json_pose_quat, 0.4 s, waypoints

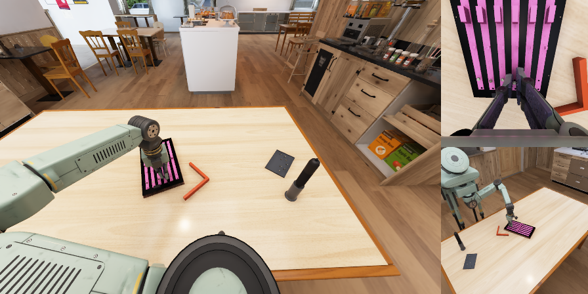R 609 229 41, -1 3 -100, 36 -93 -3, 6. Base. Head -2 45. Camera 237 -3 571, 71 -2 -71, -4 -100 0
{"arm": {"position": [0.609, 0.229, 0.041], "rotation": [0.014, -0.983, -0.185, 0.004], "gripper": 0.006}, "base": [0.000, 0.000, 0.000], "head": [-0.035, 0.787]}

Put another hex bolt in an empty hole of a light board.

{"arm": {"position": [0.607, 0.228, 0.047], "rotation": [0.009, -0.983, -0.185, 0.000], "gripper": 0.004}}
